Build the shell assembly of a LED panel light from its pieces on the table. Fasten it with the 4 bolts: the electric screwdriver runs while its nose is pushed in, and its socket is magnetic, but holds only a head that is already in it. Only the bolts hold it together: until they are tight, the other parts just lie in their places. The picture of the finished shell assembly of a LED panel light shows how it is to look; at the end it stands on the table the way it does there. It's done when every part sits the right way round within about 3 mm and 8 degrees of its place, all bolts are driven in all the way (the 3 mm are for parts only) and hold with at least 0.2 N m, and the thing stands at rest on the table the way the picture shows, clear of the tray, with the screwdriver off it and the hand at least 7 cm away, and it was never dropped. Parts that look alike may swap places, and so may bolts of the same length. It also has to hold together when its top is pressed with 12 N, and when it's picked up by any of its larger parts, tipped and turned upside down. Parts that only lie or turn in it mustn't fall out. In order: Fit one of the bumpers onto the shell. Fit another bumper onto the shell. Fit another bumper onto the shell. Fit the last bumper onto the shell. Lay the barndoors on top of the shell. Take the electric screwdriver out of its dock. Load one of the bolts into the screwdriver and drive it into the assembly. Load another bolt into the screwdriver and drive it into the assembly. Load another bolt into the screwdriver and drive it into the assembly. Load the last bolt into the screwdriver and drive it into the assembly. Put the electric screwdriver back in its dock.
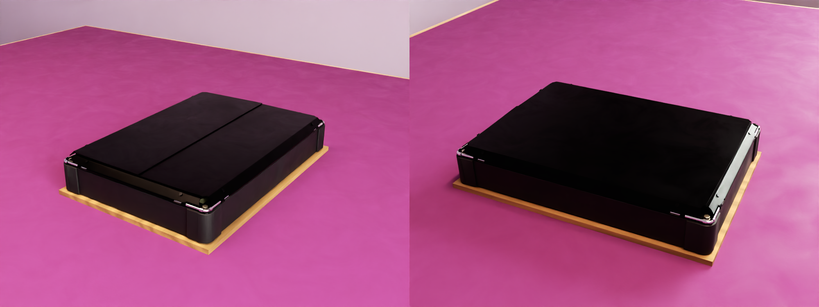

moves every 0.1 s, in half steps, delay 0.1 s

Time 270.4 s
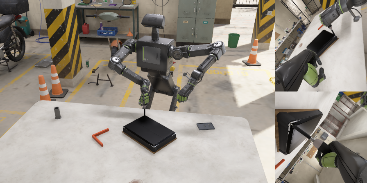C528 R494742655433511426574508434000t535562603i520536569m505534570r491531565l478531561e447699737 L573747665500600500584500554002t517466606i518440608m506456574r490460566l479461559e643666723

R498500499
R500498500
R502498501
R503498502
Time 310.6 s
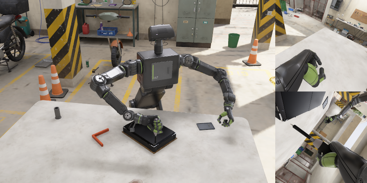C528 R527737564555511417582508556000t535563603i520537569m506534570r491531564l478532560e429690631 L632765619428561466449487585002t518465606i518440608m506457574r490460566l479461560e656724732

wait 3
Rm499512490r499511485l501509491
R498498503
R494500505
R488504507
R491510506
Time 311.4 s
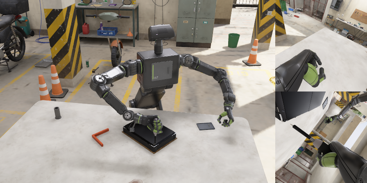C528 R527737565555511417582508556000t535563603i520537569m505534570r491531564l478532560e429690631 L632765619428561466449487585002t518465606i518440608m506457574r490460566l479461560e656724732

R495514504i500508490m500512490r500511485
R499510502
R499508502
hold
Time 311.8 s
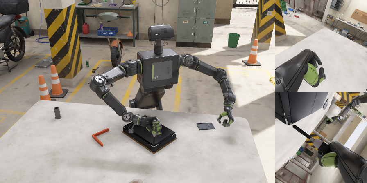C528 R525740565555511417582508556000t535563603i520537569m505534570r491531564l478532560e429691632 L632765619428561466449487585002t518465606i518440608m506457574r490460566l479461560e656724732

hold
R501496503
hold
hold
hold
